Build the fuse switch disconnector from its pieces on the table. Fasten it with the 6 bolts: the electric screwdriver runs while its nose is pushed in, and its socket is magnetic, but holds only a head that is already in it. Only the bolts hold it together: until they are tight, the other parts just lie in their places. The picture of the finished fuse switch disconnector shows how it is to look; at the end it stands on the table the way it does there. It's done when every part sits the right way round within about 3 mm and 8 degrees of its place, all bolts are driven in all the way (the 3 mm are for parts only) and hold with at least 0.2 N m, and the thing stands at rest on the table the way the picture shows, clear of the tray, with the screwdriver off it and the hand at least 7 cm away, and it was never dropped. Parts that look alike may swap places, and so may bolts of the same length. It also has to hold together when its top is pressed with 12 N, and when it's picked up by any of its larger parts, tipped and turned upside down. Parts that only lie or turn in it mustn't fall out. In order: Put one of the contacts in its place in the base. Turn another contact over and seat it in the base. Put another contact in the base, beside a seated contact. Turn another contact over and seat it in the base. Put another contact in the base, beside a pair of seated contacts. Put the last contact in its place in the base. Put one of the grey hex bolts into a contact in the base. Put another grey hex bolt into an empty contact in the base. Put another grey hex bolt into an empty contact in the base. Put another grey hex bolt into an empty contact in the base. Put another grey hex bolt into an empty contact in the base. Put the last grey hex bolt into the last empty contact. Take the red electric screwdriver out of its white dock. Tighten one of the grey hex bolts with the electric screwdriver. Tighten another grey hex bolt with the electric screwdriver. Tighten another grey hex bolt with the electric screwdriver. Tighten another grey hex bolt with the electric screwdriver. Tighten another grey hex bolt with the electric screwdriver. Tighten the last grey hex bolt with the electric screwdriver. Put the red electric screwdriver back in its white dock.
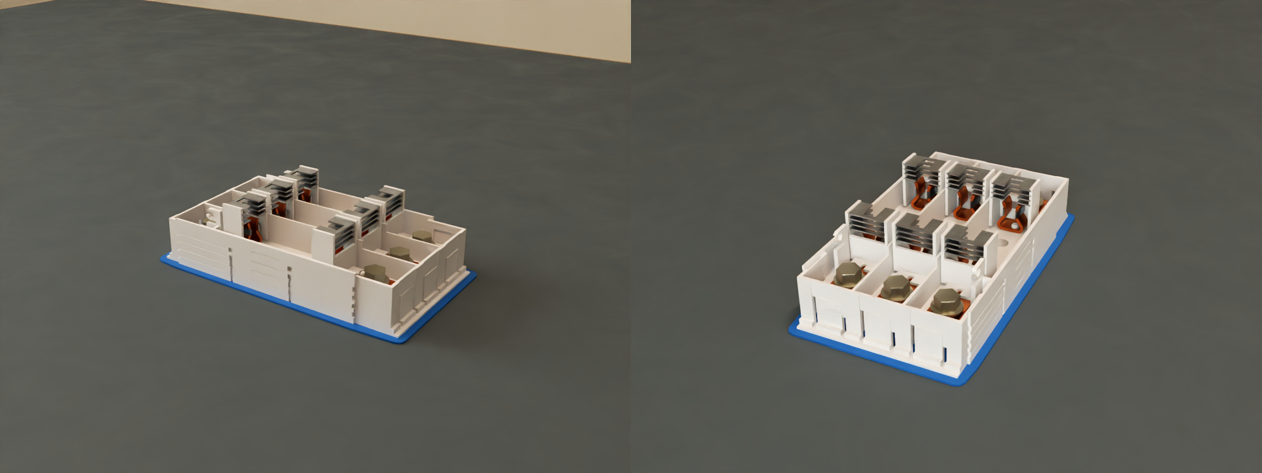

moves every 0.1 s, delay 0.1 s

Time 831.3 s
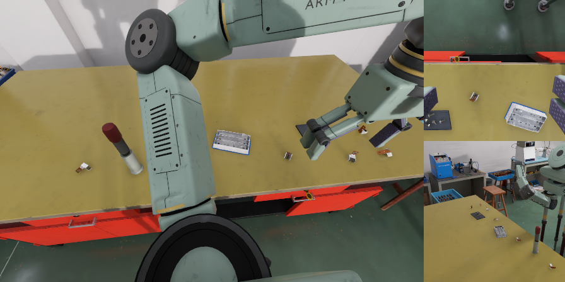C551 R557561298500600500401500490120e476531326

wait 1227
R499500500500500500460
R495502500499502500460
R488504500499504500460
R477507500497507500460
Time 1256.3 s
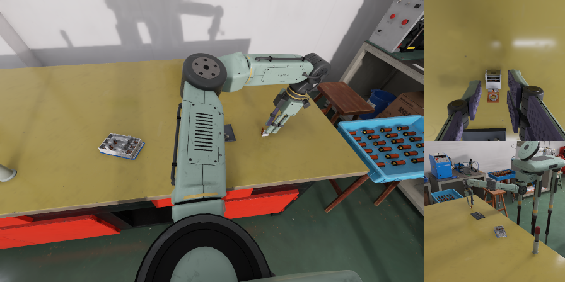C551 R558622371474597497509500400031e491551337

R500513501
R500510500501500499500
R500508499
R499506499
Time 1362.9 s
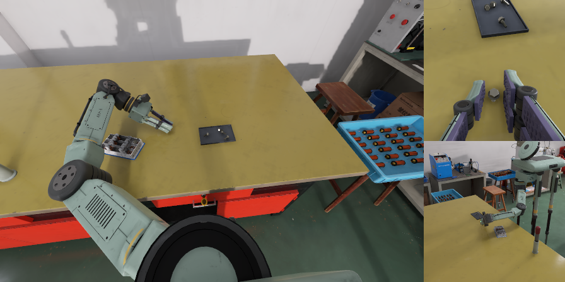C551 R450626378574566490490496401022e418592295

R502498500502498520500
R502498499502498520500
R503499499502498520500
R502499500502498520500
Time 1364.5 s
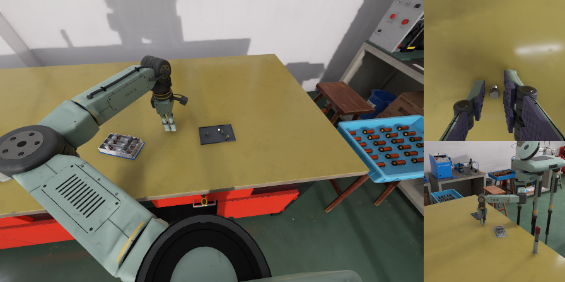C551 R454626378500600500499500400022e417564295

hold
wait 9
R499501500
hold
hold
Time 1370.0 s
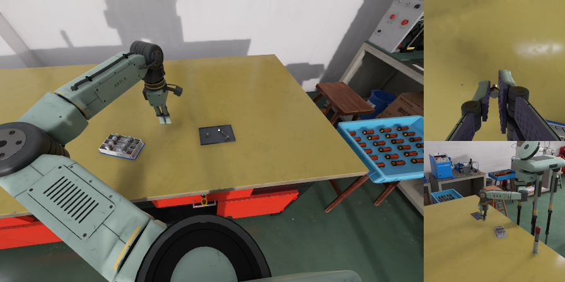C551 R449613374500600501501501400009e415559290

R468496473499497500500e487496467
R465499470499496500500
R464500470500496500500
R465500470500496500500
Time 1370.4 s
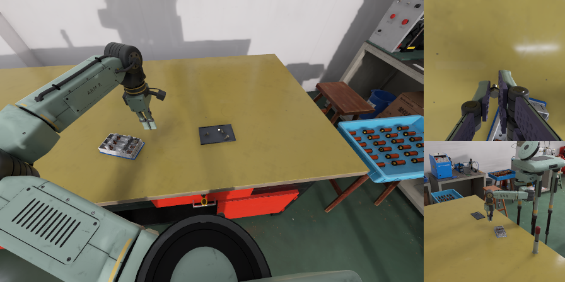C551 R437611364500600500506500400009e411557279

R466503472499497500500e491501467
R472507477499497500500
R479511483
R488514490500499500500
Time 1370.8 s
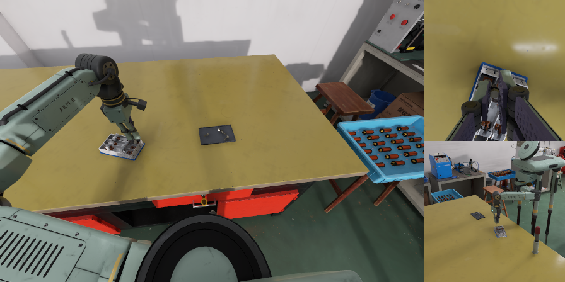C551 R423615353500600500511500401009e406560264

R493515495
R497513498
R498509500
hold
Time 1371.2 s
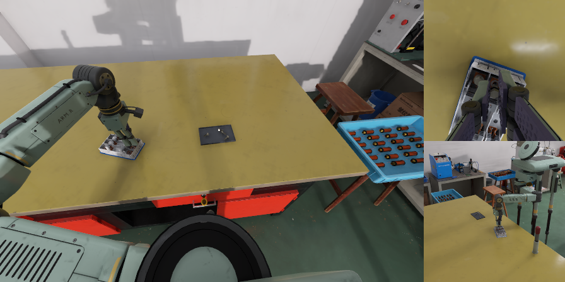C551 R421620352500600500511500401009e406563263

R500501500
hold
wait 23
R500501500500499500500
R500503499
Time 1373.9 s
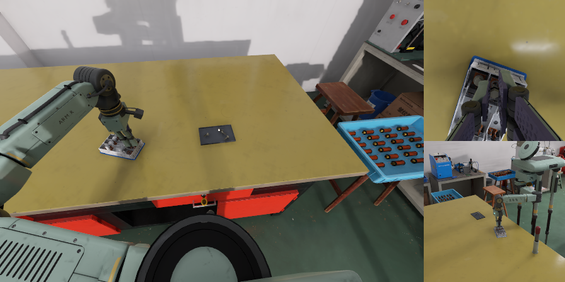C551 R421620352500600500511500401009e406563262

R500504499
R499504499
R500504500
hold
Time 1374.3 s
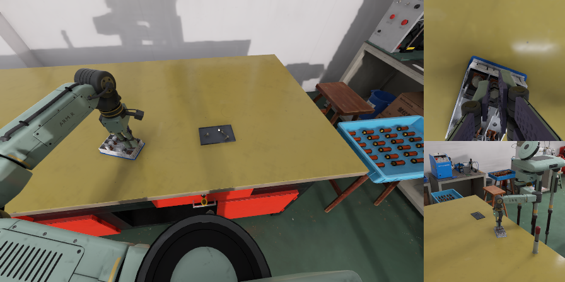C551 R421622351500600500512500401009e405564262

R500501500
R499501500
R499502500
R500502500
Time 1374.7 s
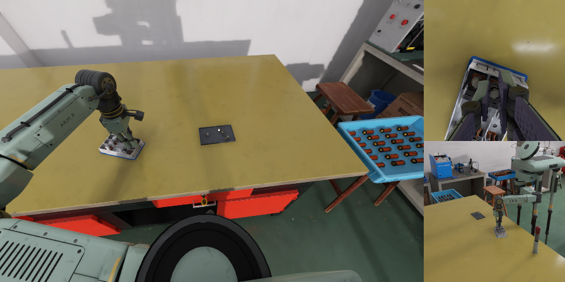C551 R421622351500600500512500401009e405564262

R500502500
R500502500
R500503500
hold
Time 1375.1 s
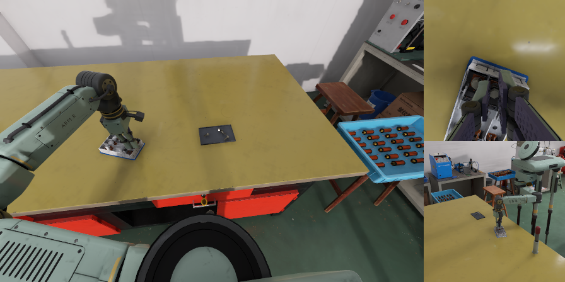C551 R421623351500600500512500401009e405565262

R500500500
R500500500500500500497
R500500500500500500497
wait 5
R500500500500500500515
R500500500500500500507
hold
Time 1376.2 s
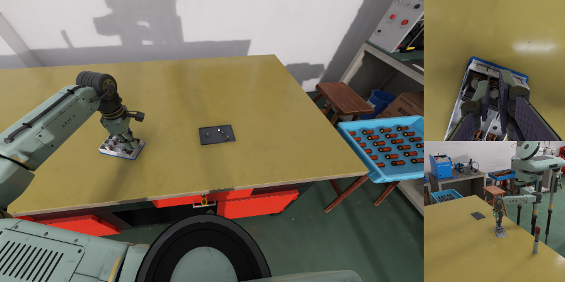C551 R421623351500600500512500401017e405565262

hold
hold
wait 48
R500499500
R500496500
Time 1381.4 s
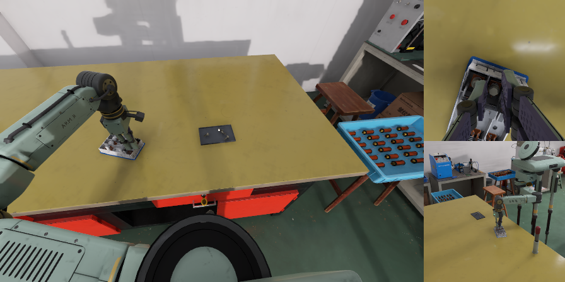C551 R421623351500600500512500401017e405565262

R500492500500501500500
R501486501
R503482502500504500500
R509481503500509500500
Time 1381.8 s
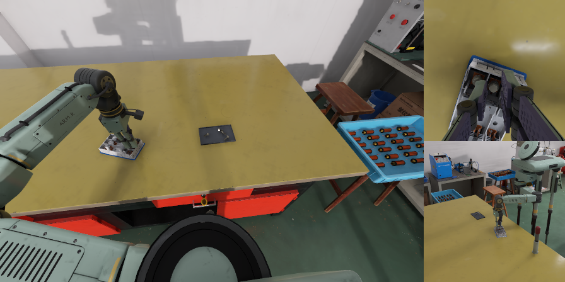C551 R421619352500600500511500401017e406563263

R515485504500516500500
R522489507500524501500e503495511
R528494509500532501504
R533499509500536501500e503500517
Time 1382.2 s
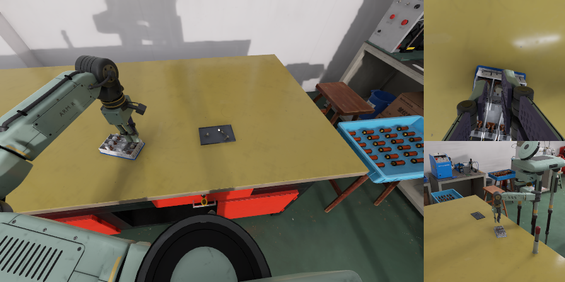C551 R428613354499600501484500401017e407561267

R535502509500538501500
R535503509501539501500
R534503510501539501500e504505519
R533503510501539500500
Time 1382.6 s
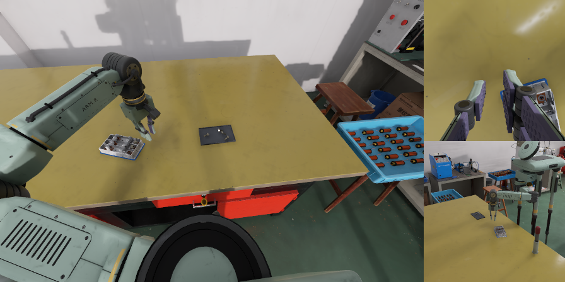C551 R440614357498600502441500420021e408563273

R534503510501539500500
R534503511501538500500e507504521
R534501512501538501500
R534500511501539500500
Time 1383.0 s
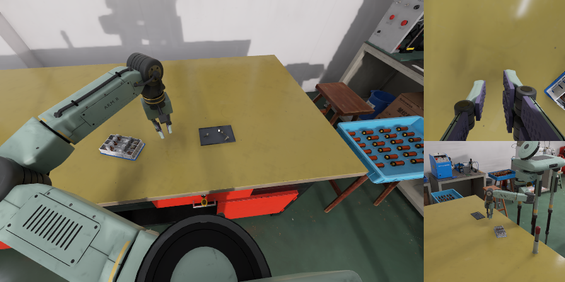C551 R456615362499600504405500469021e411565283

R533500510501538500500e508505520
R534501509502538500500
R536502510502540499500
R534502510501539499500e511505522
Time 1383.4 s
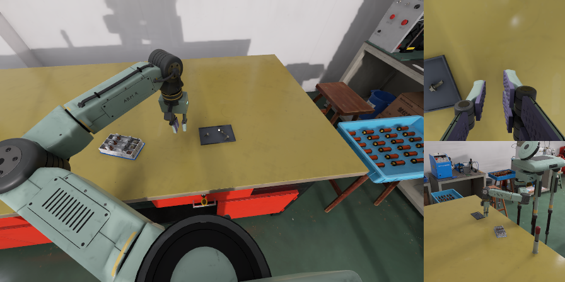C551 R470615365501600506403499524021e415567292

R533502510501539499500
R533501510501539499500
R533501510501539499500e515506523
R533501511501539499500
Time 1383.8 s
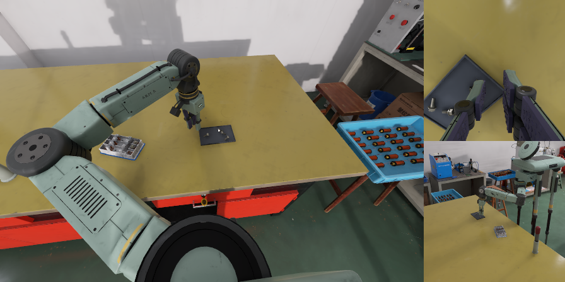C551 R484616370506600505430500571021e421570302

R532501510501538499500
R532502511501538498500e518505523
R528504510501533499500
R524507508501527499500
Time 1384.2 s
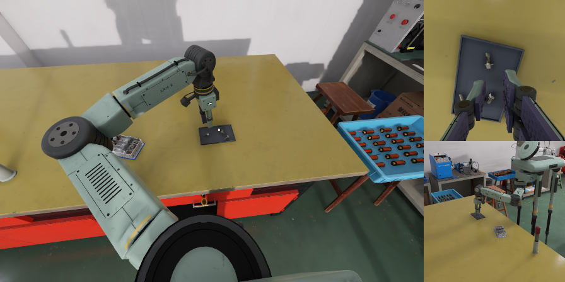C551 R497617374509600502476500597021e428571311

R517509506500520499500
R510507504500512499500
R504504502
hold
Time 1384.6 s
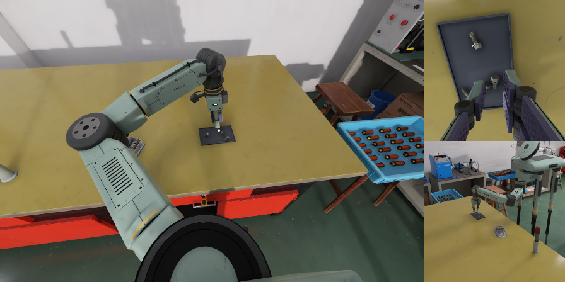C551 R503620376511599500501500600021e432574315

R500501500500500500500
hold
R500500500
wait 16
R500501500
R500504500
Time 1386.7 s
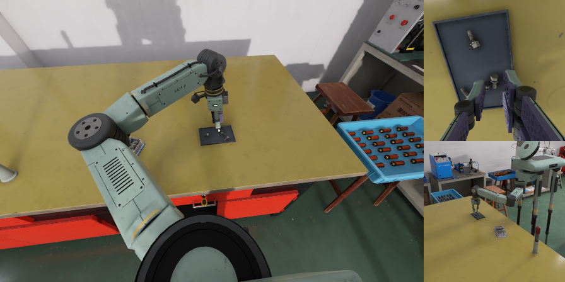C551 R503620376511599500501500600021e432574315

R501507500
R500511500501501500500
R500514500
R500516500e499505499
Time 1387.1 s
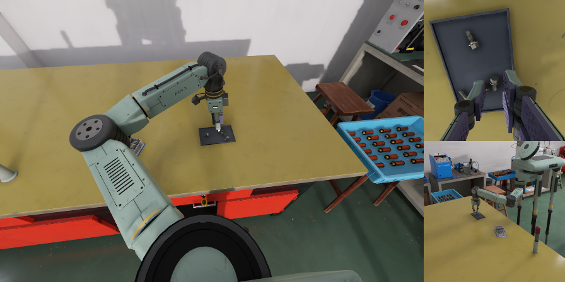C551 R503624376510599501502499600021e431577315

R501515500
R500510500
R500507500
R500505500
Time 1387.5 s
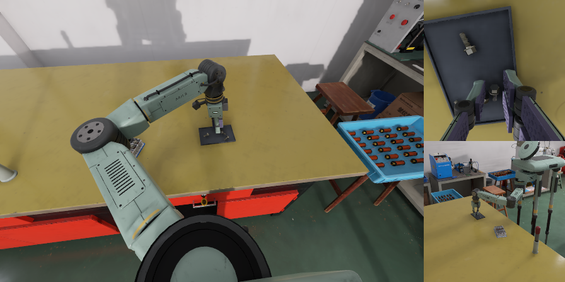C551 R503629376510599501502499600021e431578314

hold
hold
R500500500500500500488
hold
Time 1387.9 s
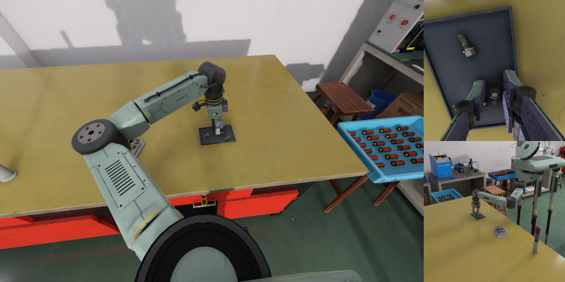C551 R503630376511599501502499600020e431579314

hold
hold
hold
R500500500500500500494
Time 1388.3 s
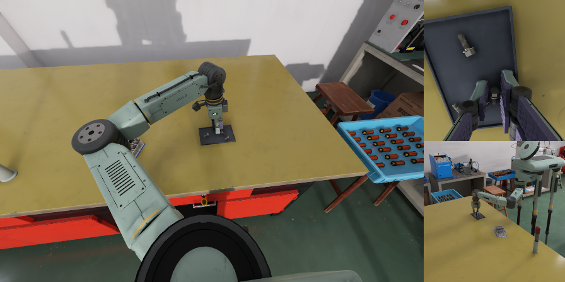C551 R503630376511599501502499600014e431579314

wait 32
R500498500
R500495500
R500489500
R500483501
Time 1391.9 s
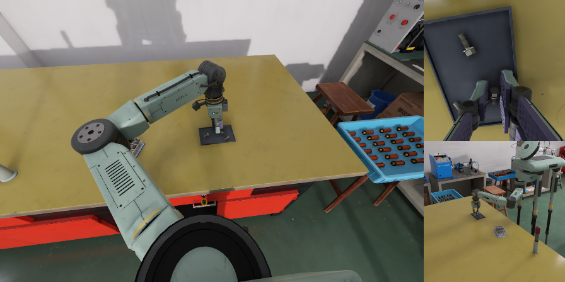C551 R503628376511599501502499600014e431578314

R497480500499501503500
R492481497499502506500
R485484494500503510500e501477500
R479490492501504515500
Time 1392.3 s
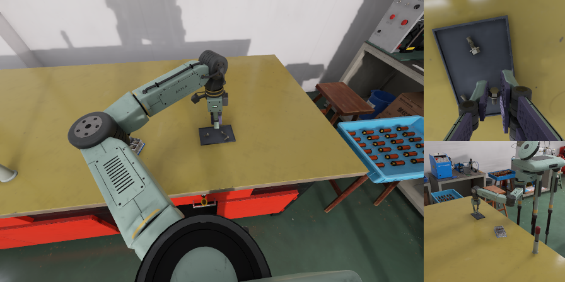C551 R500620375503600500504500600014e432572315

R473494491501506519500
R471499490501507521500e502465496
R468500489502506522500e503460494
R468500489503506523500
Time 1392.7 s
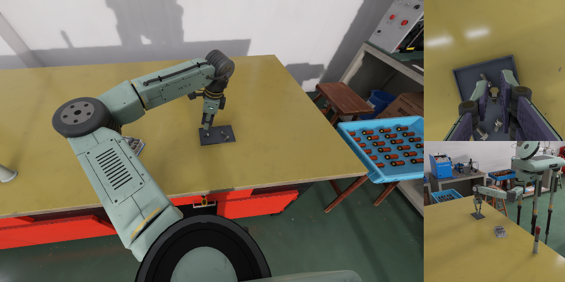C551 R488619371475597504513500599014e433558313

R469500489503507522500
R469501489503507522500e503480495
R469501489504506522500
R468502488505506523500
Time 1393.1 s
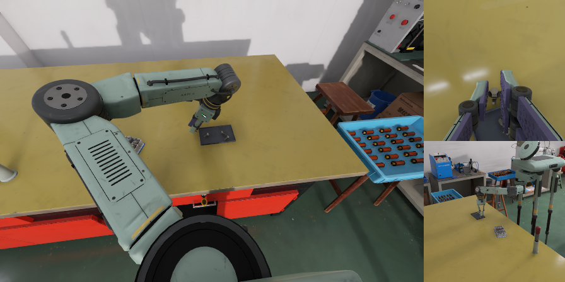C551 R477619367451586511521500598014e433551312

R467502488506507522500
R467502487506507522500
R467501488506506521500e503487496
R467502487507506522500
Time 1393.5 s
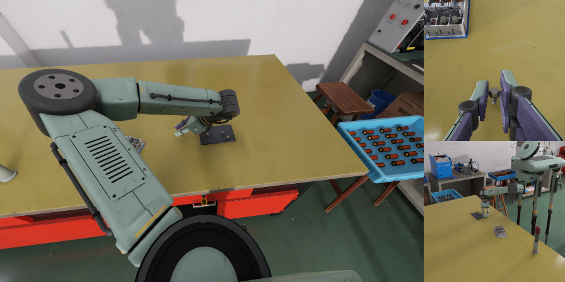C551 R462620362426562525532499595014e434544309

R469505488507506520500
R472508489506506517500
R479510492504504513500
R487510495503502509500
